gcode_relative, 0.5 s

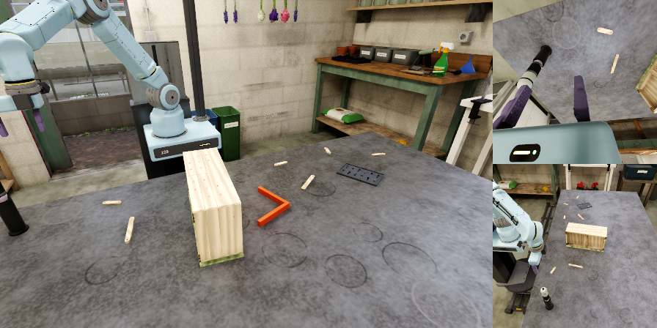R 437 -373 284, 0 0 -100, 0 100 0, 72. Base. Camera 1273 -123 521, -81 34 -48, 40 92 -2

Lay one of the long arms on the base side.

G91 G1 X10.5 Y13.7 Z-5.1 A0.0 B0.0 C-0.5 S46.0
